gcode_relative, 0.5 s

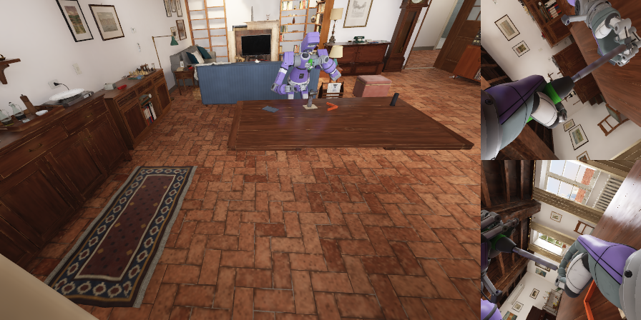R 582 -39 966, 7 95 29, 100 -9 4, 0, tips 18 41 106, 19 53 107, 7 44 63, -10 43 57. L 636 -71 1127, 92 -38 -11, 39 92 8, 0, tips 14 -39 123, 18 -47 124, 7 -40 76, -10 -39 73. Base. Camera 2657 -526 1571, -80 -9 -59, -7 100 -5

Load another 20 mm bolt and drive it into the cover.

T1 G91 G1 X0.2 Y0.1 Z-6.9 A0.0 B0.0 C0.2 S0.2
